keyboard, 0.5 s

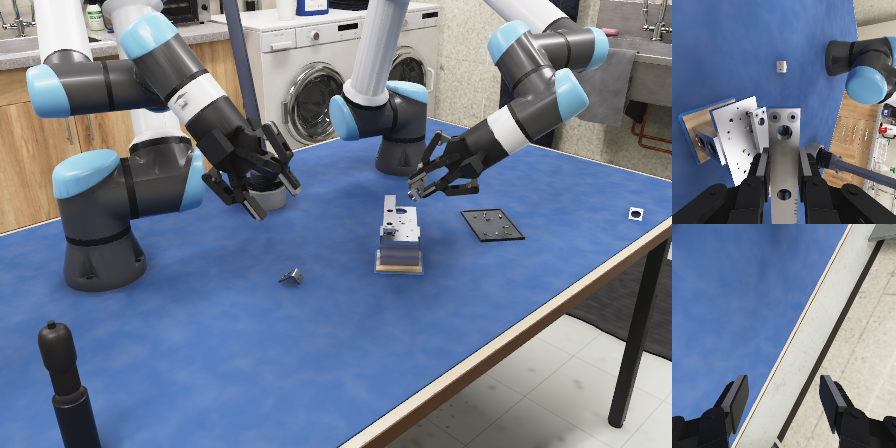R -96 344 805, 60 77 -23, 76 -63 -15, 62. L 155 410 1015, -78 61 15, -58 -79 16, 22. Camera 592, -1 44 90, 100 1 0

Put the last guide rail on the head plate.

R> a71 r4 s83 i5 e2 j12 L> a6 f12 w11 k2 q3 l19 x22
